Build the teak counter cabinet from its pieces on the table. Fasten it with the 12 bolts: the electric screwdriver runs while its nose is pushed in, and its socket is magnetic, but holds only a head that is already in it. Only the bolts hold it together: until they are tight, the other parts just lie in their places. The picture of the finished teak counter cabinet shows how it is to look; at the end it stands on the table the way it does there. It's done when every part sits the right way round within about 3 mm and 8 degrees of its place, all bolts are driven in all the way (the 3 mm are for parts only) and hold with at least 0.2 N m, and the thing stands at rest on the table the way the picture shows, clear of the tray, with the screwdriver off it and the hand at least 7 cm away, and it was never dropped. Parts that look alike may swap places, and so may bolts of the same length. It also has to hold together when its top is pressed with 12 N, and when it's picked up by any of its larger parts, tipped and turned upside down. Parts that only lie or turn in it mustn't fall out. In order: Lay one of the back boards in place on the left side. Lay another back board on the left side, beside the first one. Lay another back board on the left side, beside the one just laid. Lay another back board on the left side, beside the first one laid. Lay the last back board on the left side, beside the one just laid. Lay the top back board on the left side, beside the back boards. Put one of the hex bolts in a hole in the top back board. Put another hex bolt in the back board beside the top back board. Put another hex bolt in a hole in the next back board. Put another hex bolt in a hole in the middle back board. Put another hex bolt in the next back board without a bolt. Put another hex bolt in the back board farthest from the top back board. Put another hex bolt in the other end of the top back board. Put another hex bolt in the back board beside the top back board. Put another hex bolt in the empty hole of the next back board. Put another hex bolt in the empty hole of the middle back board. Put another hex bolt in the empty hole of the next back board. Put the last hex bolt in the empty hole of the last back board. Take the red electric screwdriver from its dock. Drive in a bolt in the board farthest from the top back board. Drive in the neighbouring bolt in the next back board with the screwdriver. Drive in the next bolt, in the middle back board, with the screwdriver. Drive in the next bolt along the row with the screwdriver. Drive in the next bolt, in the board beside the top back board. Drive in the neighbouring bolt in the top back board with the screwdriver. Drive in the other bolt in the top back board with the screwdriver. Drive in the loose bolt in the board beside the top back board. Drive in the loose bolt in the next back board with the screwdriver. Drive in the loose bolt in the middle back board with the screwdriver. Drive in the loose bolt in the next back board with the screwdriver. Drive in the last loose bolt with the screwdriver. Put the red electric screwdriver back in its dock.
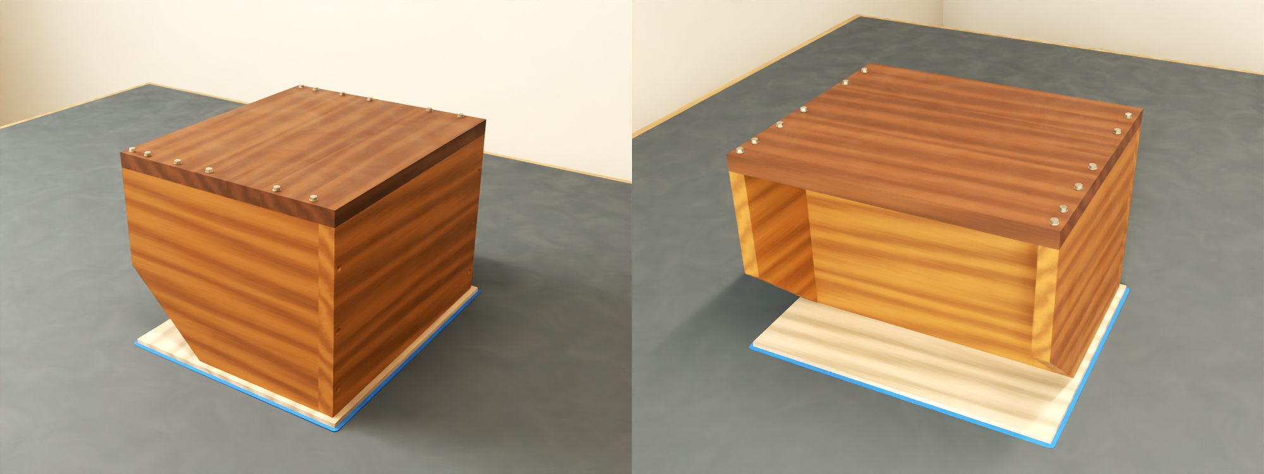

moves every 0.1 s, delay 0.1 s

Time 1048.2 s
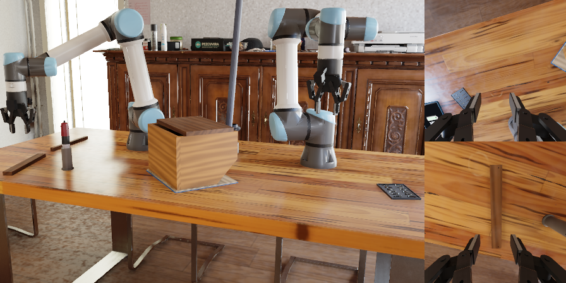C513 R308592677500600500600500491052 L591556585500600500418500557049

R501535506
R502543507500499500500
R503545508500499500496
R502539508
R501530505
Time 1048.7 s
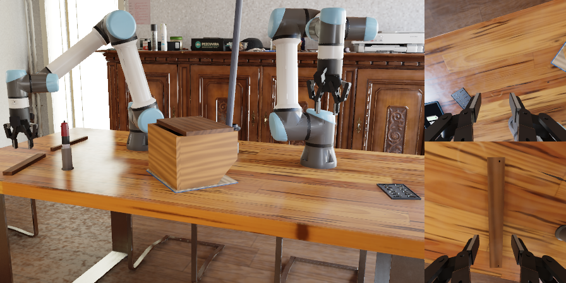C513 R309610680500600500600500492055 L591556585500600500418500557049

R501521502
R500515500
R500513500
R500508499
R500504499
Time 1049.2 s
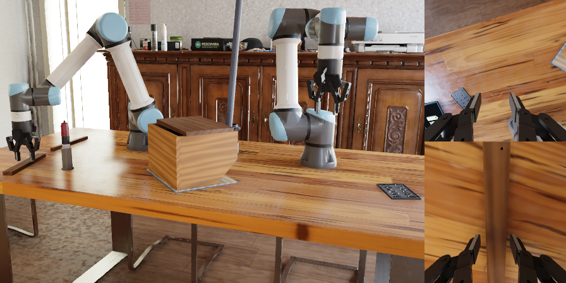C513 R309622681500600500600500492051 L591556585500600500418500557049

hold
hold
hold
R501500500
hold
R500500500
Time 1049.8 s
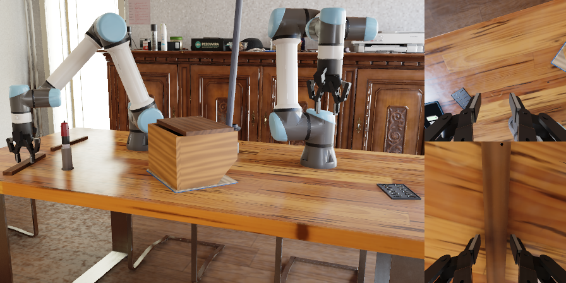C513 R309623681500600500600500492051 L591556585500600500418500557049

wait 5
R500500500500500500479
hold
hold
hold
hold
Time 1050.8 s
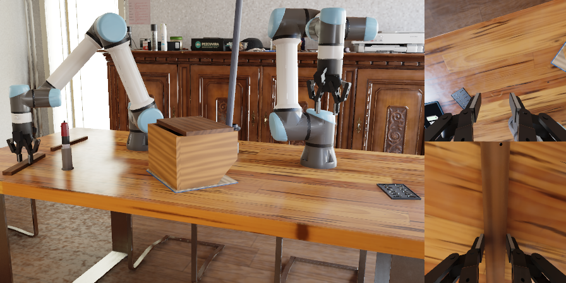C513 R309623681500600500600500492036 L591556585500600500418500557049

R500500500500500500493
hold
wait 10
R500495500
R501486500
R501475500
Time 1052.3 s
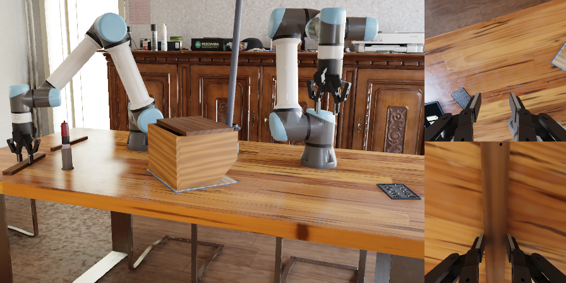C513 R309623681500600500600500492036 L591556585500600500418500557049

R501468500
R505461498
R511454494500499500500
R518450490500497500500
R524453488500497499500
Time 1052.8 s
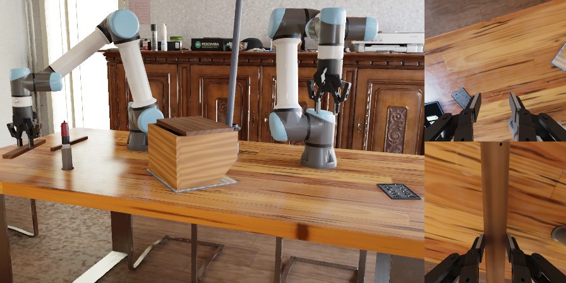C513 R312604680499600500600501493036 L591556585500600500418500557049

R528456485500497498500
R531457482501496498500
R533460482501495498500
R536462481500495498500
R539466481500495497500
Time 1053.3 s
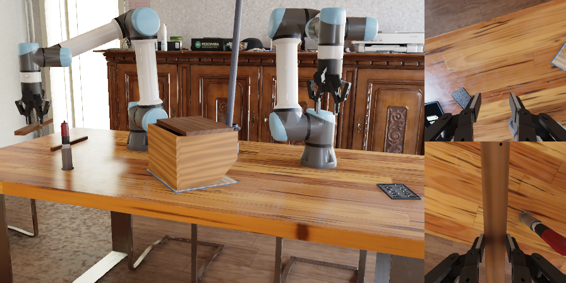C513 R327580672500600501600500500036 L591556585500600500418500557049

R543468481501495497500
R546472482501495498500
R547478483501495498500
R548482483500495497500
R548485483500495497500
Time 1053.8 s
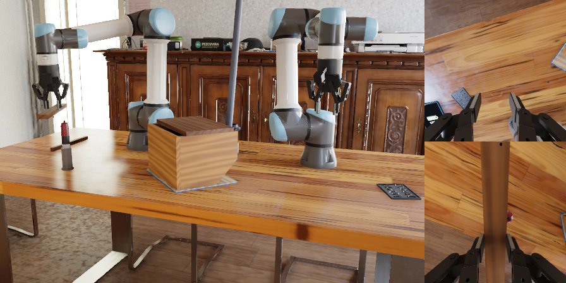C513 R351564662503600502600497509036 L591556585500600500418500557049

R549489483501495497500
R550491483501495497500
R550492483500495497500
R550492483500495497500
R551492482500494498500
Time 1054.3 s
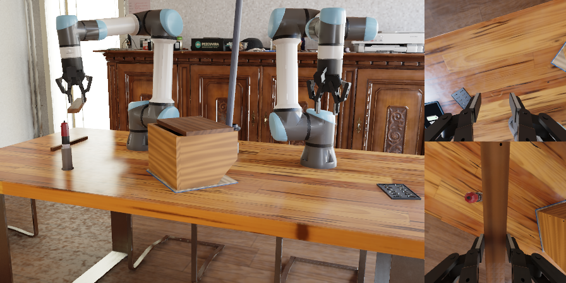C513 R377558653506600503598493518036 L591556585500600500418500557049

R551493482500494498500
R551493482500495497500
R553494483500495497500
R554495484500495497500
R554496485500495497500
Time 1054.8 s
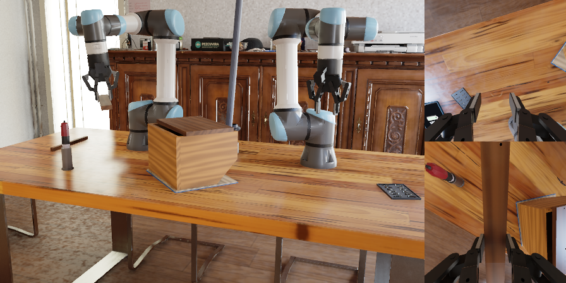C513 R405553644509599505595490528036 L591556585500600500418500557049

R553495486500495497500
R554494486500494497500
R553494485500494497500
R552494484500495497500
R550495484500495497500
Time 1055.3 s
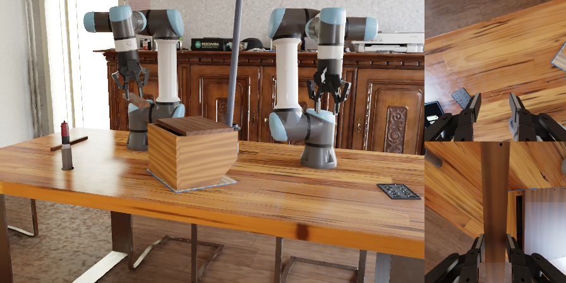C513 R434550636512599507592486538036 L591556585500600500418500557049

R548496484500495498500
R540497487500496498500
R529498492
R516498496500499498500
R507499498
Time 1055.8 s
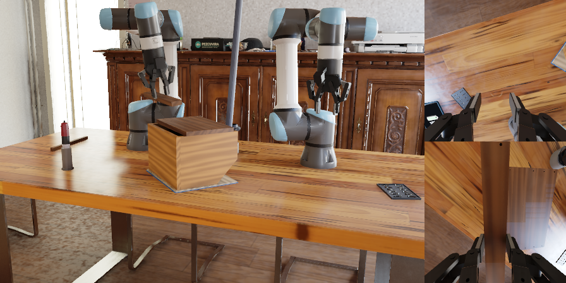C513 R457548629514599508588484544036 L591556585500600500418500557049

hold
hold
hold
hold
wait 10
R500505501
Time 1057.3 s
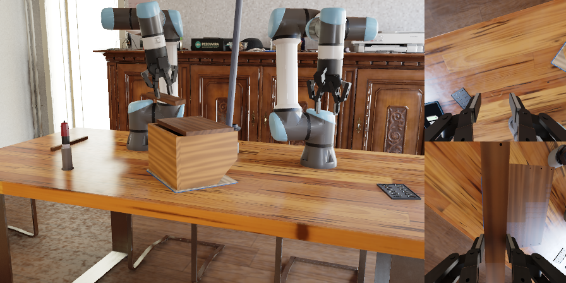C513 R459548629516598508588482545036 L591556585500600500418500557049

R499512503
R498522505
R498530507
R498533507
R498531506
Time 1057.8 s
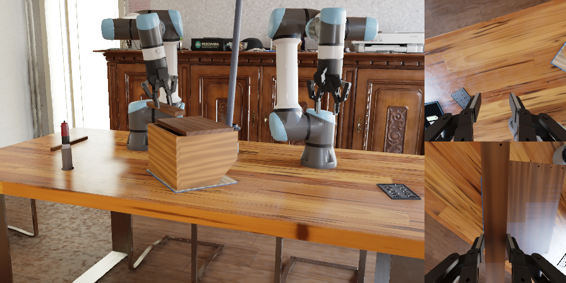C513 R458559631516598509588482545036 L591556585500600500418500557049

R498525504
R500519503
R501515502
R501512501
R501510501
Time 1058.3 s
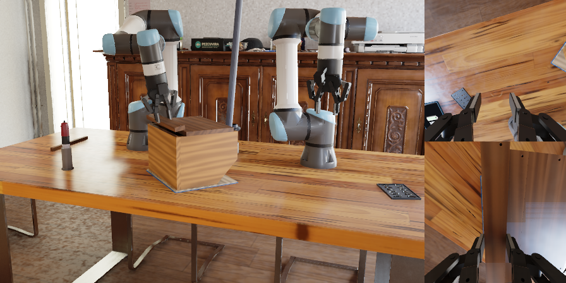C513 R458571633516598508588482545036 L591556585500600500418500557049

R501507501
R501504500
R500503500
R500502501
R500502501
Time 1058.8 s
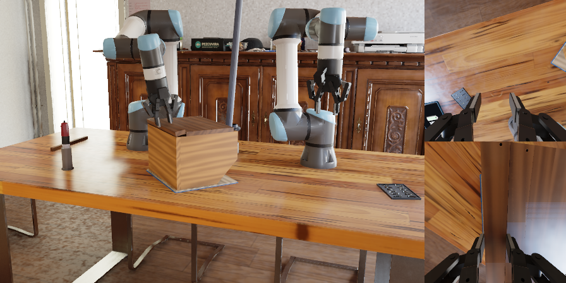C513 R458574633516598508588482545036 L591556585500600500418500557049

R500501500
R500501500
hold
hold
R500500500
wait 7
R499499500
hold
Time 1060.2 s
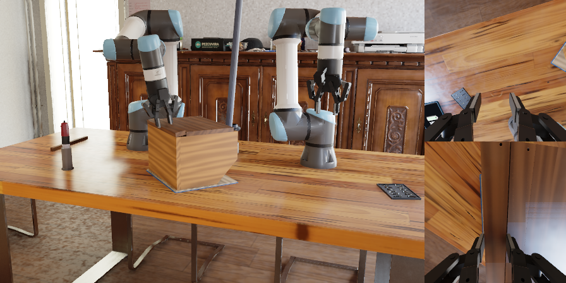C513 R458575633516598508588482545036 L591556585500600500418500557049

hold
hold
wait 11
R500500500500500500514
R500500500500500500508
hold
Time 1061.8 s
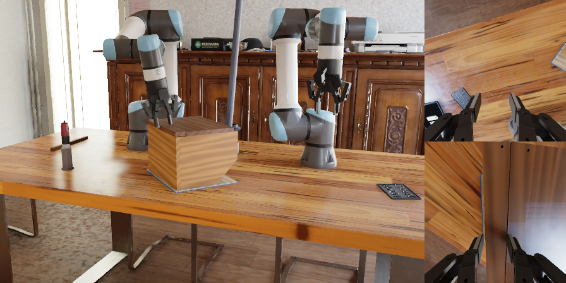C513 R458575633516598508588482545052 L591556585500600500418500557049

hold
R501500500
R503500501
R504501502
R504501502
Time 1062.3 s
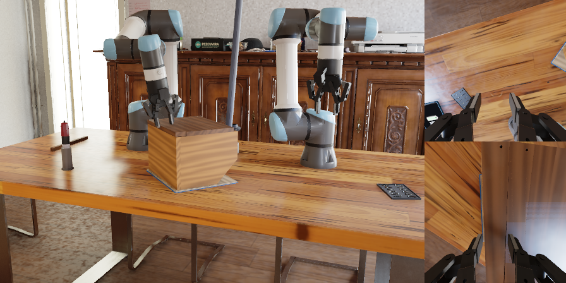C513 R459575633516598508588482545044 L591556585500600500418500557049

hold
R501500501
hold
hold
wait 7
R500499500
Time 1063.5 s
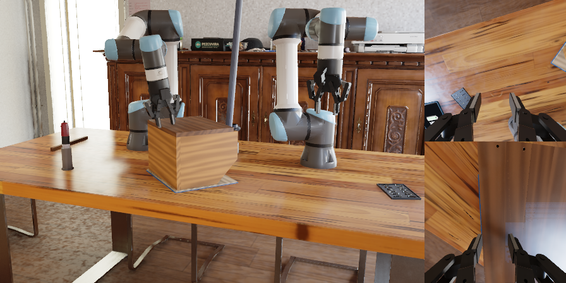C513 R460575634516598508588482545044 L591556585500600500418500557049

R497494498
R494487496500500500504
R493477494
R495468492500500500506
R497461491
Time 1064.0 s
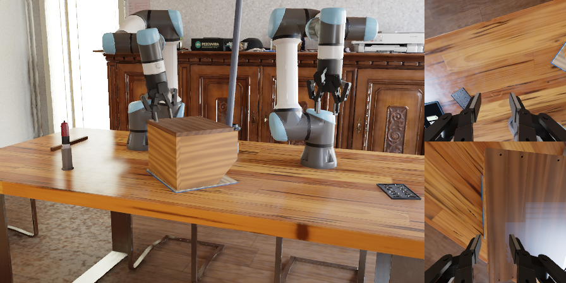C513 R457567632516598508588483545053 L591556585500600500418500557049

R499458491
R500460492
R500466493
R501476495
R501485497
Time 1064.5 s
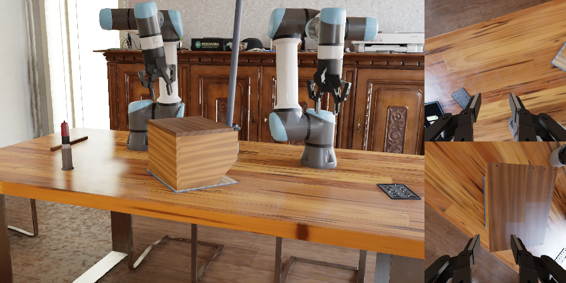C513 R457547628515599508588483545053 L591556585500600500418500557049

R501493498
hold
hold
hold
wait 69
R500500501500500500497
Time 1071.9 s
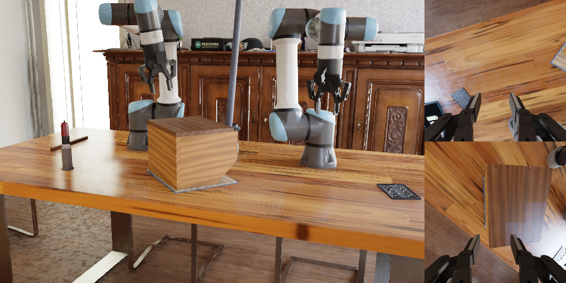C513 R457544627516598508588482545053 L591556585500600500418500557049

R496501505
R490501512500502500500
R481503522500504501500
R473506530500505501496
R468506535500506501500
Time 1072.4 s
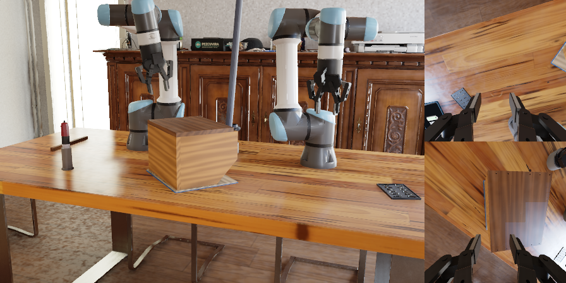C513 R453545633515599508589483542050 L591556585500600500418500557049

R465506538501506501497
R465506539501506501500
R464507540500507502500
R464507540500507502500
R464506540501506502496
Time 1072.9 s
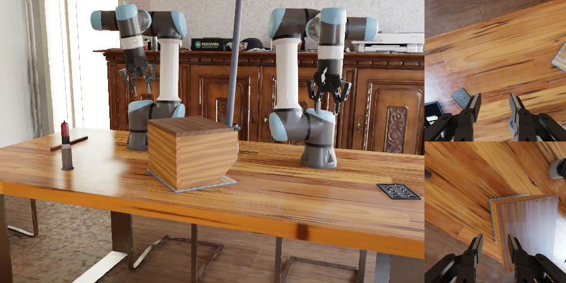C513 R435549653515599506593484532043 L591556585500600500418500557049

R466506539501506502500
R468506540501507502497
R468507541501507502500
R467508541501507503500
R465508542501507503500
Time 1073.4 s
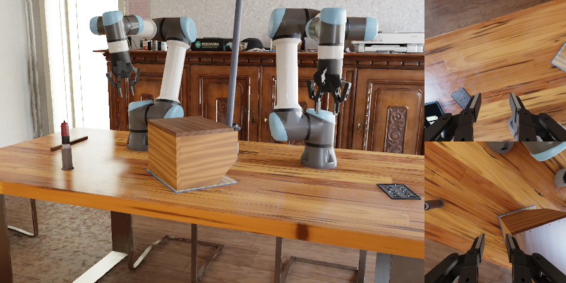C513 R415553677514599504597486518037 L591556585500600500418500557049

R465507542501507502496
R465506542501507502500
R466506542501507503500
R466506541501507503500
R467507541502508503500
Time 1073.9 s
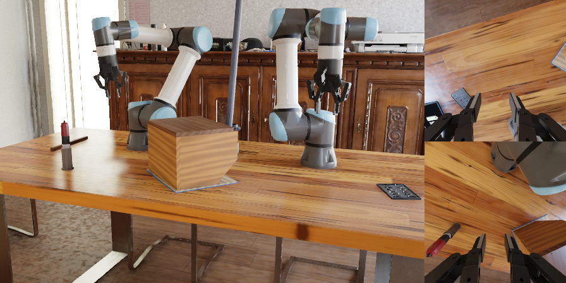C513 R398557697511599502599488506033 L591556585500600500418500557049

R466508542502508503500
R467508542501508503503
R467508542501508503503
R466508544502507503497
R467509544502507502500
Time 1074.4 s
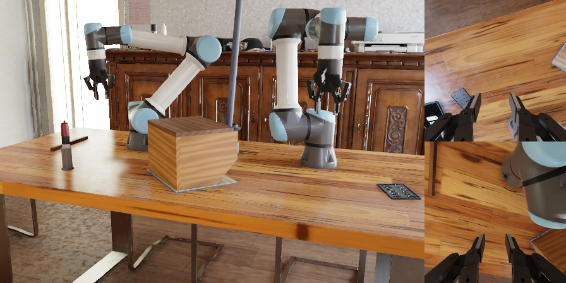C513 R380562719507600501599493491036 L591556585500600500418500557049

R469509544501508502500
R469508544501508503500
R469508544501507503505
R472507542501507503500
R475506538501507503500
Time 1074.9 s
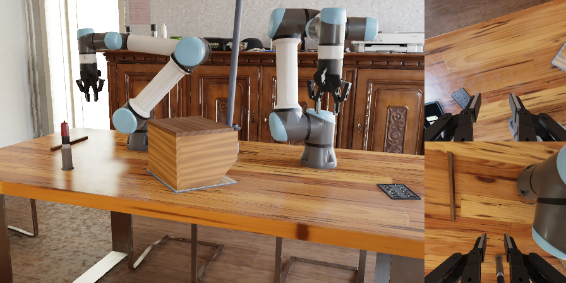C513 R363567743504600500597496477031 L591556585500600500418500557049

R481505531500505503500
R488503522500503502500
R494501513
R497500506
R499499501501500501500
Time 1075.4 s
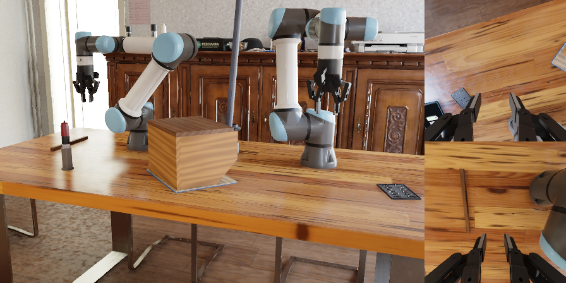C513 R355570757501600499595499470031 L591556585500600500418500557049

hold
hold
hold
R500500500 L500500500
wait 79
R499501500
R495507501
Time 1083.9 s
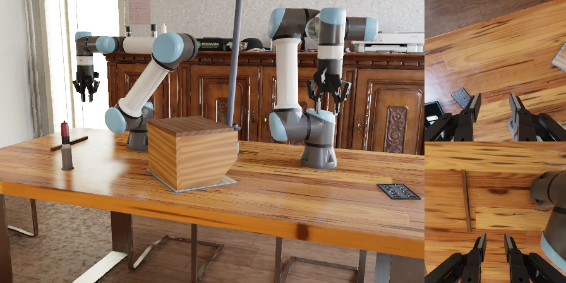C513 R354569757500600500595500470031 L591556585500600500418500557049

R489514502
R481524503
R474532504500500500503
R470538505
R468540506
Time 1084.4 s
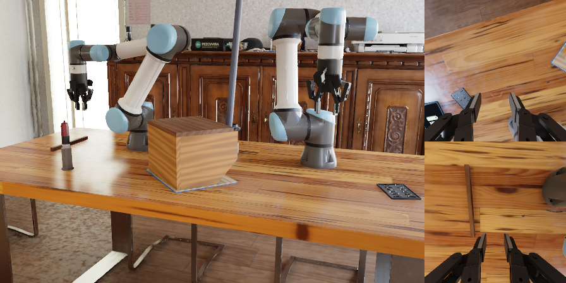C513 R344581759501600500595499469035 L591556585500600500418500557049

R468541506500500502496
R469543505
R470543504
R472542504
R477542503
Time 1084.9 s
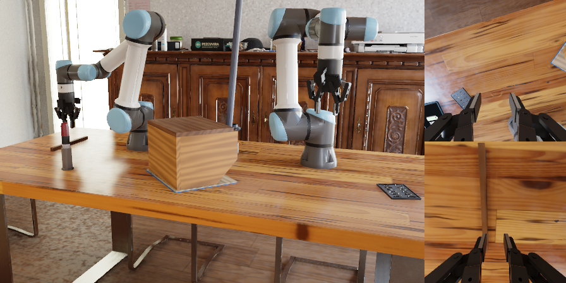C513 R328604762501600500595499469029 L591556585500600500418500557049

R483539502
R491530501
R497522500
R499516500
R500513499
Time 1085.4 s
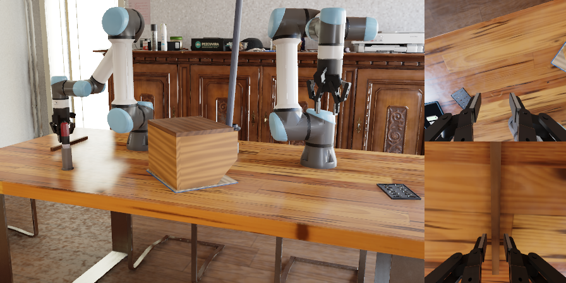C513 R321621763501600500595499469029 L591556585500600500418500557049

R500508500
R500504500
R500502500
hold
R499501500
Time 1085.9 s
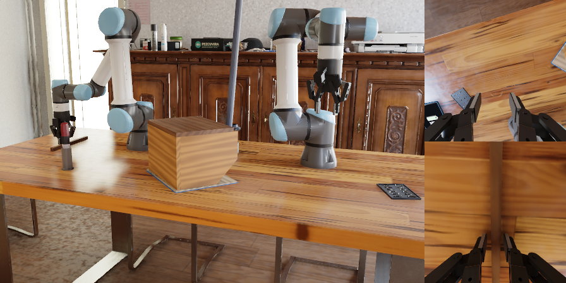C513 R321624763500600500595500469029 L591556585500600500418500557049

hold
R500500500
hold
hold
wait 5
R500500500500500500480
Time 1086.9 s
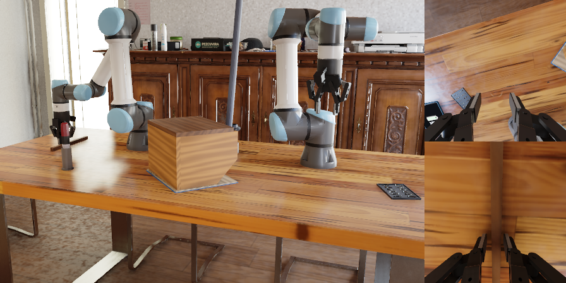C513 R321624763500600500595500469029 L591556585500600500418500557049

hold
hold
hold
hold
R500500500500500500494
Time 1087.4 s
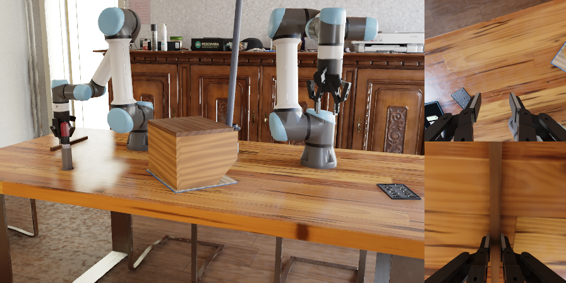C513 R321624763500600500595500469014 L591556585500600500418500557049

hold
R500500500500500500504
hold
hold
hold
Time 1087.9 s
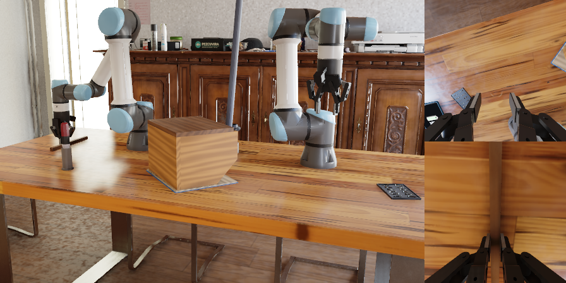C513 R321624763500600500595500469014 L591556585500600500418500557049

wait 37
R500499500
R500491500
R500482500
R500472500
R501465499500499500500 L499501501500500500503
R505460493499493500500 L492500505499499502503
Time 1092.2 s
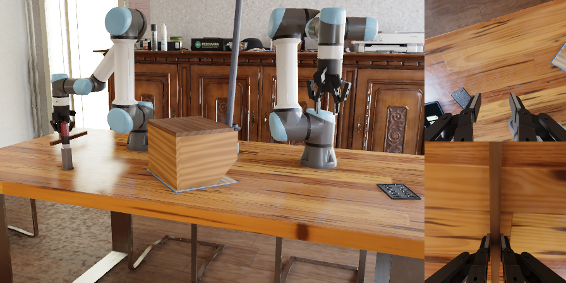C513 R321615763499600500595501470014 L591556585500600500418500557049

R510461486498487501500 L484498509499497503496
R513467482497483501500 L480496511498496504500
R515474480496482501500 L479496512498496504500
R515480479495482501500 L479496512498496505500
R515483480495481501500 L478496512498496505500
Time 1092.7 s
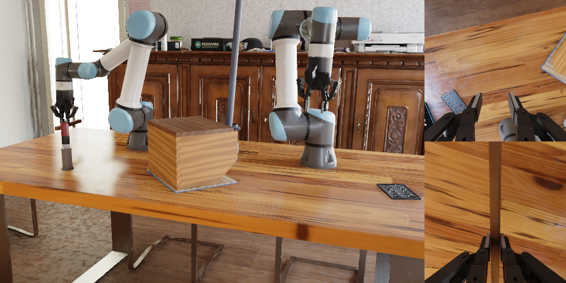C513 R328597754496600495600504496014 L582555591494600497415497552045

R515485480495481500500 L478496511499496505500
R515485480496481501500 L477496512499496505503
R515487480496481501500 L477497513498496505503
R516487479495481501500 L477496513498496506496
R517488479495482501500 L478496514498496506500
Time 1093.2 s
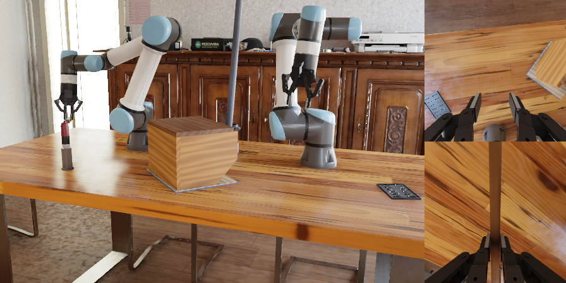C513 R336589743497599486595507530014 L569553598486599493412491546048

R516488480495482501500 L478497514498496505500
R516489480496481501500 L478496514498496505500
R517490479496481501500 L477496514499496506500
R518491480495482501500 L478495513499496506500
R518490481495482501500 L478495513499496506497
